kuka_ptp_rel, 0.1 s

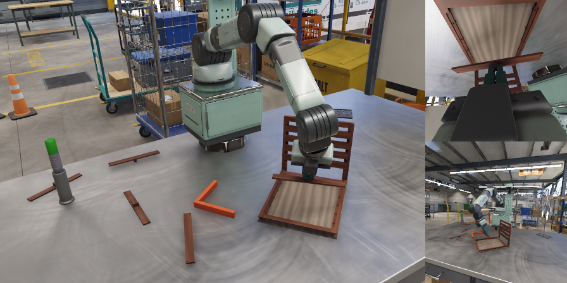R joints 4 64 -4 65 19 76 28, 530 -29 131, -38 30 -87, -68 -74 4, 7. Camera 1164 -625 656, -80 40 -44, 47 88 -6

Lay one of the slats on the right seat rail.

PTP_REL {A1 1.07, A2 2.54, A3 -0.17, A4 -2.63, A5 0.59, A6 0.30, A7 0.63}
GRIP(4.3)
